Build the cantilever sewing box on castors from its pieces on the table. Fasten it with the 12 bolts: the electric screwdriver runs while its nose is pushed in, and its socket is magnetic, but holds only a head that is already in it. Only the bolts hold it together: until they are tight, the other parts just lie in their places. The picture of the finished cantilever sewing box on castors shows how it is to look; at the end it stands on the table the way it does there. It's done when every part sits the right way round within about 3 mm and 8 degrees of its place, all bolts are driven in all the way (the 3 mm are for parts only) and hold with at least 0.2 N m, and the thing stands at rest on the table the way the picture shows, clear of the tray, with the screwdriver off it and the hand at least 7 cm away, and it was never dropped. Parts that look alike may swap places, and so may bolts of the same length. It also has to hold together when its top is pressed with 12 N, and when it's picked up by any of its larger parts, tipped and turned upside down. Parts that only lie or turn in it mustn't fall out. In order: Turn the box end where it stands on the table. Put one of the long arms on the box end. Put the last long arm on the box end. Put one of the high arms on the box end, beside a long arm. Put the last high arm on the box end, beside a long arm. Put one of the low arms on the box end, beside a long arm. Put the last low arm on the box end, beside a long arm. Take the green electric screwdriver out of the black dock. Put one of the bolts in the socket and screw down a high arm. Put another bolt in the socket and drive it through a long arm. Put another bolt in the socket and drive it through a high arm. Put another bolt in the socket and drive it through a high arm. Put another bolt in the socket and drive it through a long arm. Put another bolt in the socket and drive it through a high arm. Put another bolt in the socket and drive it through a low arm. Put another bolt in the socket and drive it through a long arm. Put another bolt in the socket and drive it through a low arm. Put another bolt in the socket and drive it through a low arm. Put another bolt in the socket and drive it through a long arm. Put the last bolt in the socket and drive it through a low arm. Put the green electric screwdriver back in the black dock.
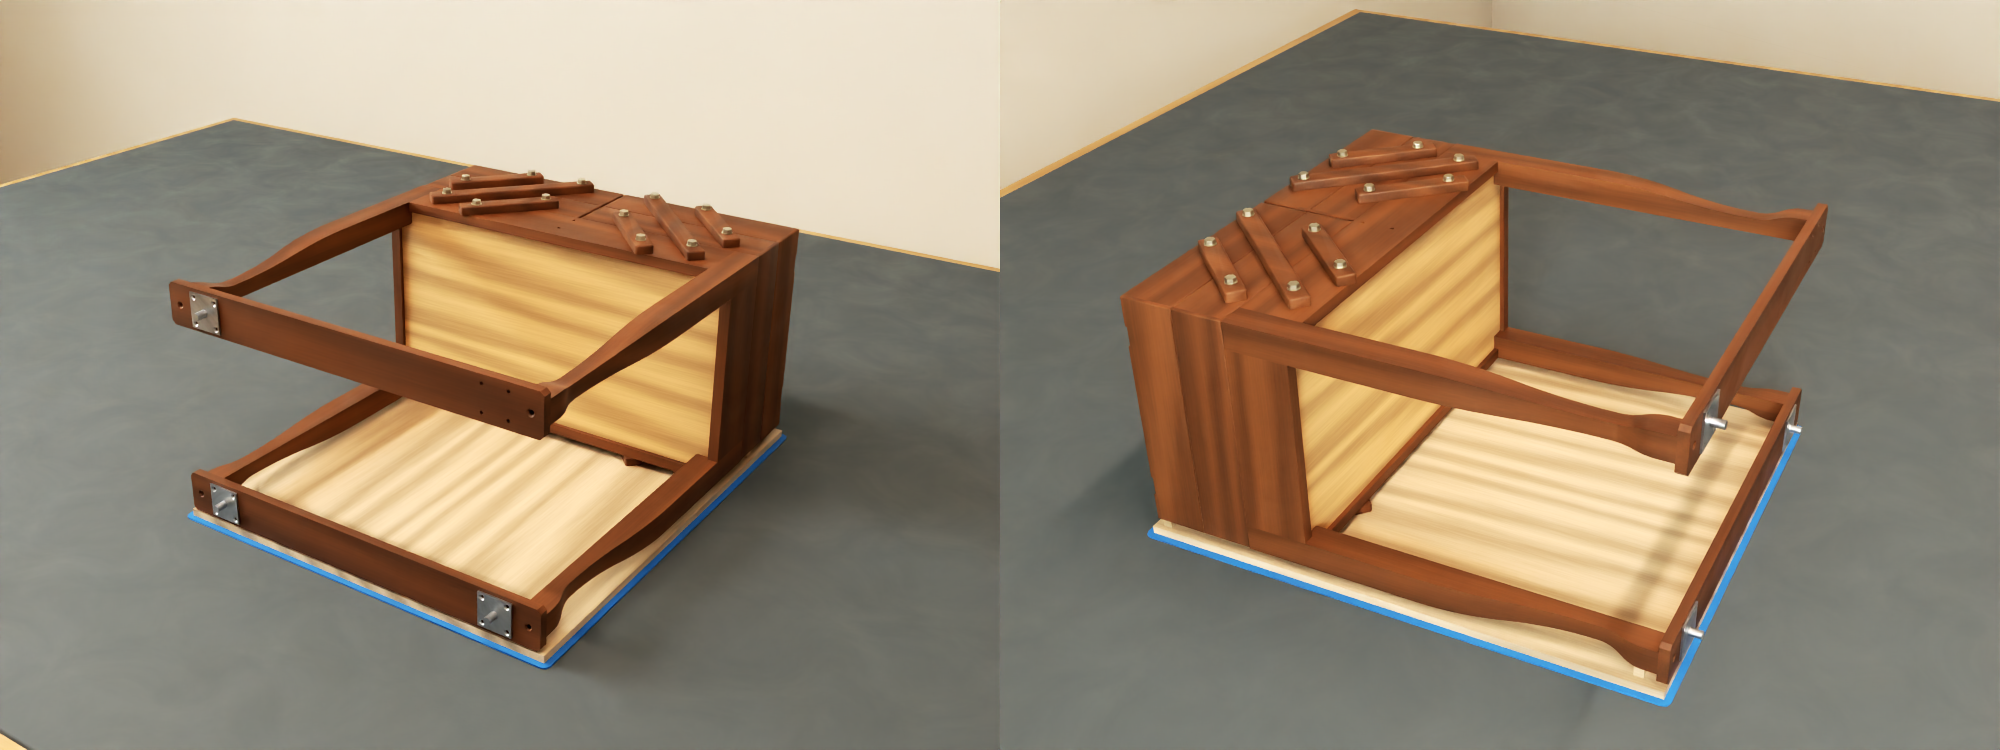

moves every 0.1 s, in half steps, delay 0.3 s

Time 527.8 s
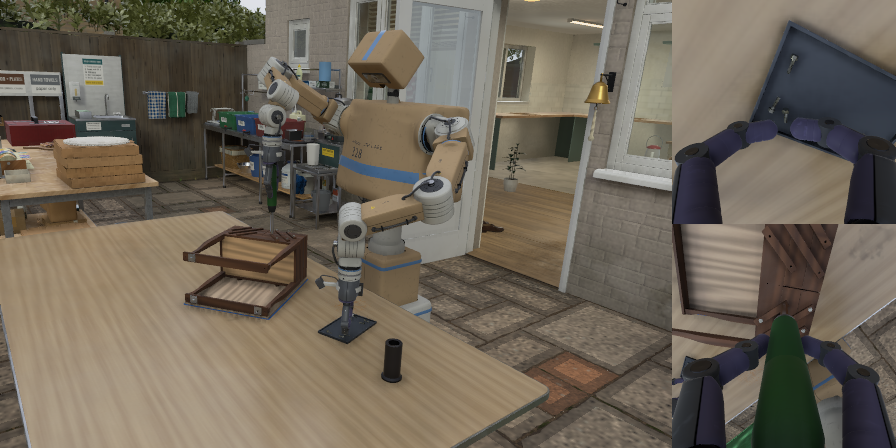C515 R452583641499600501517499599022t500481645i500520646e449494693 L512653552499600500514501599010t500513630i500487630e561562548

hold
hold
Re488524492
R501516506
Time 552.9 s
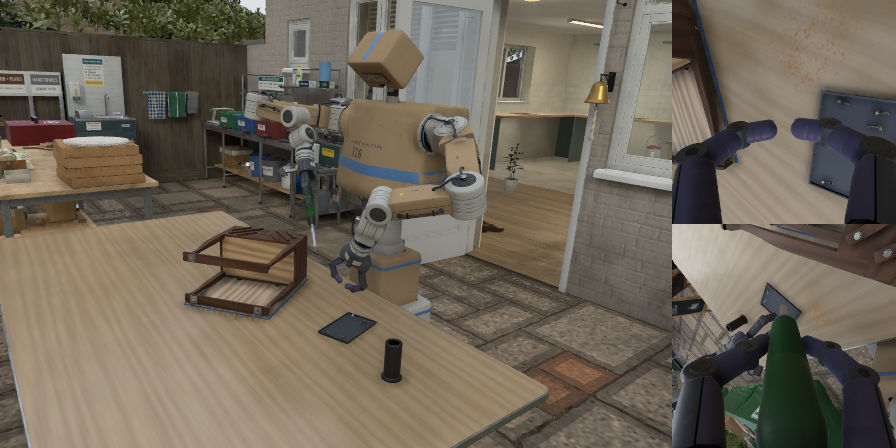C515 R479585627513581443517554582023t500482645i500521646e434515707 L510636583474589538574543449011t500514630i500487630e577557542

R414476537531502508500 L521514483472560506500e477488499
R414484537529502507500 L518512483473558504500
R414490540529502507500e516466494 L520514484476558501500
R413492541528502509500e523458487 L520516484477562499500
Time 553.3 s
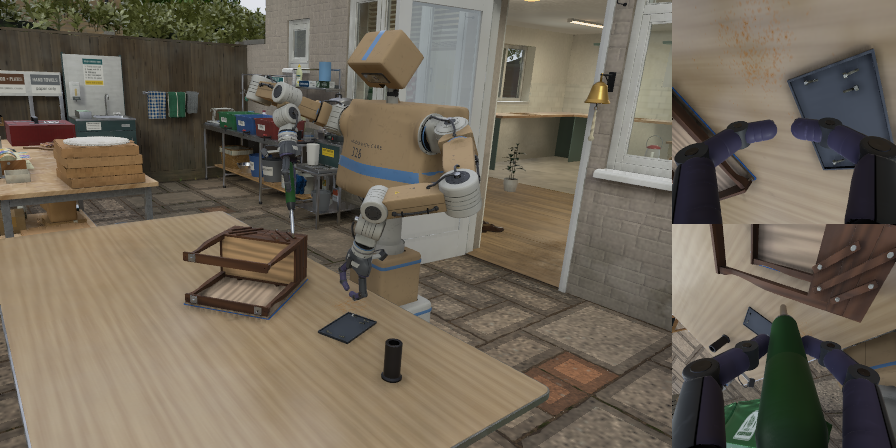C515 R463577634508592461515537592023t500481645i500521646e436505711 L515640579483595527543532415011t500514630i500487630e574555542

R413490538528502509500e529454478 L520514484482564498500
R414490537528502509500 L520514484487564494500
R414488537527502510500e530468458 L519514486492564490500
R422494535523502508500e529476457 L516516487495558490500
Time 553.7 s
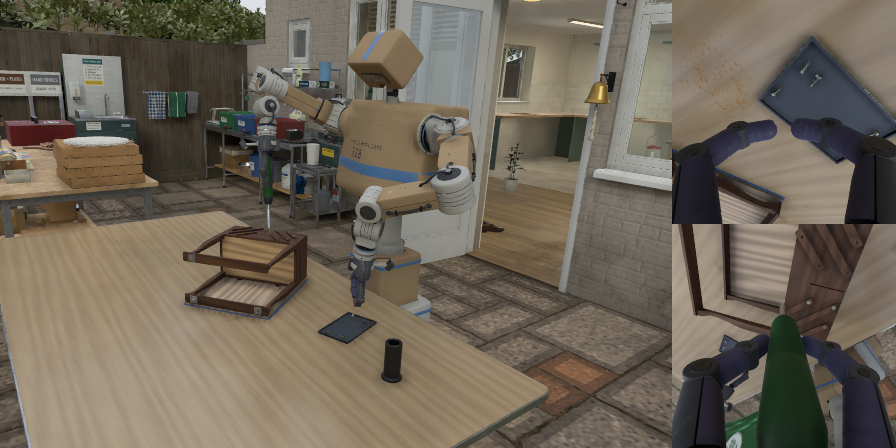C515 R445576642503598481515519597023t500481645i500521646e440497709 L519644575491598516501517401011t500514630i500487630e569554542

R435500529517502507500 L514522490498548492500
R456508524511502505500 L509526494500532493500
R474512519 L506526499499514497500
R488510514 L503518502498504499500
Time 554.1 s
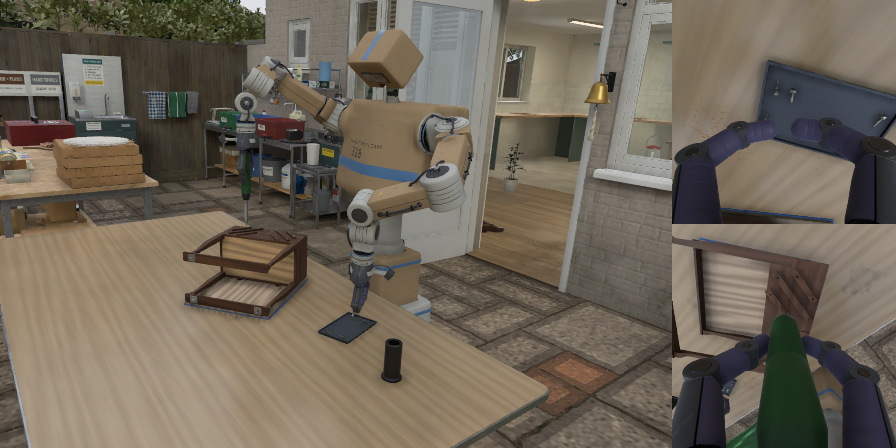C515 R429575649499600497516503599023t500481645i500521646e445493704 L522647572502599514464513407011t500514630i500487630e565554544

R497504508
L501498503
Rt500526488
hold
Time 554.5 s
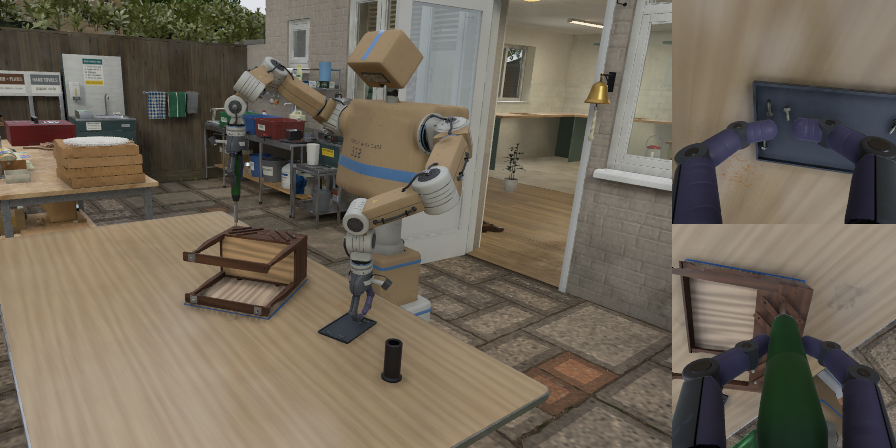C515 R422578653497600502517499599023t500481645i500521646e444494702 L524653571507599513451515414011t500514630i500487630e561556545

hold
hold
Rt500527487
Ri500459476 L502498501
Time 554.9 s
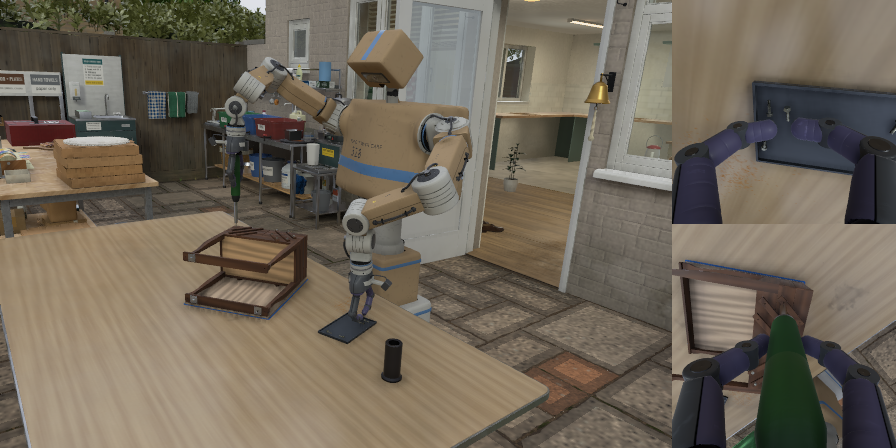C515 R422578652497600502517499599023t500481645i500520646e444494702 L524653571507599512452514414011t500514630i500487630e561556545

hold
R501496503
R499496504
R498498506
R498498506
R499500504
